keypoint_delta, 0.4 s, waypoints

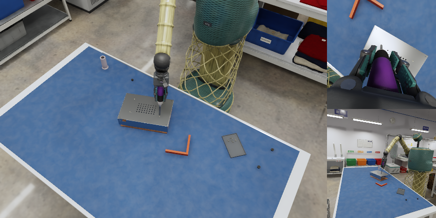R -26 1129 914, -5 98 -21, -100 -5 0, 34. Base. Camera 2132, -1 81 59, 100 1 0

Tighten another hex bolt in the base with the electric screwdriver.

R500502499490499501509500501 B500500500
